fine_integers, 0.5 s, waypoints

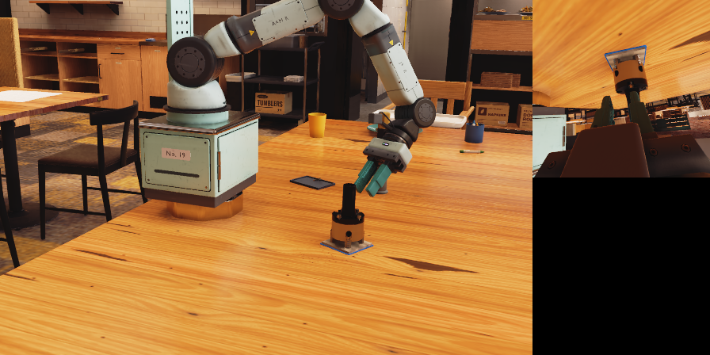R 420 -17 114, -34 -65 -68, 89 -46 0, 26. Camera 705 -1314 498, -36 89 -27, 93 38 1
41982,-1661,11384,21831,13304,-9527,2649

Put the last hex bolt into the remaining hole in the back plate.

31780,15834,11490,27171,10680,-6147,3149
